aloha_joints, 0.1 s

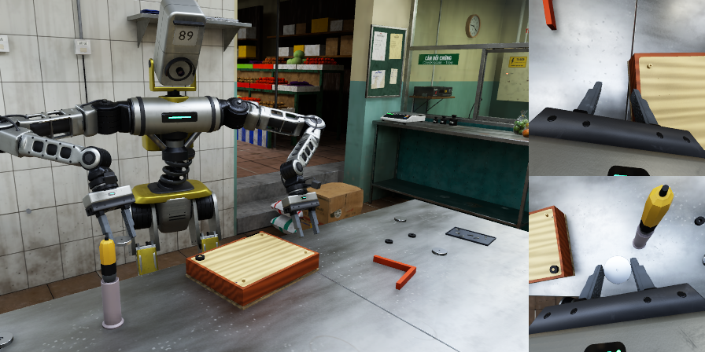R joints 77 72 -91 125 -120 57 40, 441 -247 175, 47 18 -86, 35 -94 -1, 47. L joints 53 74 -83 121 -143 56 68, 422 318 88, 50 4 -86, 7 -100 0, 52. Torso joints 435. Base. Camera 1467 -370 587, -86 44 -25, 45 89 2
[0.917, 1.299, -1.440, 2.108, -2.501, 0.973, 1.180, 0.47, 1.338, 1.263, -1.585, 2.176, -2.096, 0.988, 0.701, 0.43, 0.435, 0.000, 0.000, 0.000]

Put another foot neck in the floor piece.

[0.902, 1.386, -1.425, 2.029, -2.428, 0.862, 1.097, 0.50, 1.339, 1.263, -1.584, 2.176, -2.095, 0.988, 0.701, 0.34, 0.435, 0.000, 0.000, 0.000]
